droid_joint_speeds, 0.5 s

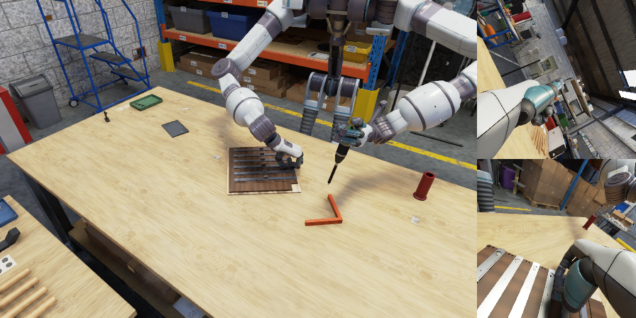R joints 65 29 -69 86 90 -71 -66, 592 6 16, -7 -1 -100, -36 93 1, 0, tips 24 51 133, 28 65 136, 9 55 84. L joints 94 59 -116 109 -75 -51 -115, 719 159 334, 37 -90 23, -92 -39 -6, 0, tips 83 -118 98, 31 -57 97, 7 -52 90. Torso joints 521. Base. Camera 1591 313 844, -70 -39 -60, -47 88 -3

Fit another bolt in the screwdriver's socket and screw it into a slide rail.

[0.00, 0.00, 0.00, 0.00, 0.00, 0.00, 0.00, 1.00, 0.000, 0.000, 0.000, 0.000, 0.000, 0.000, 0.000, 0.000, 0.000, 0.00, 0.00, 0.00, 0.00, 0.00, 0.00, 0.00, 1.00, -0.013, -0.006, -0.002, 0.000, 0.002, -0.008, -0.001, 0.001, -0.002, 0.000, 0.000, 0.000, 0.000]
